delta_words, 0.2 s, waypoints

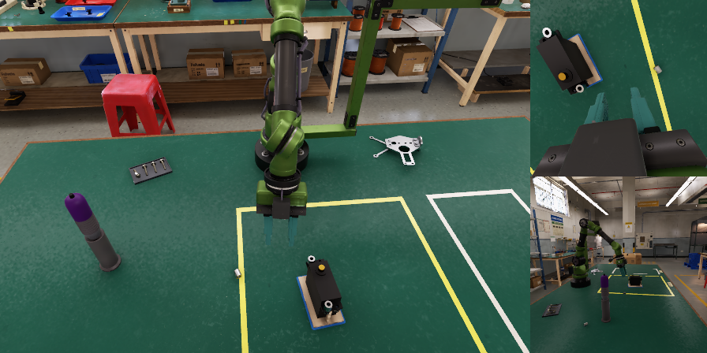R 32 562 413, -1 97 -26, -100 1 6, 36. Camera 683, 0 68 73, 100 0 0

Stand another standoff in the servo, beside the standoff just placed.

R left 17 down 1 away 8 tipaway 7 cw 16 tipright 1
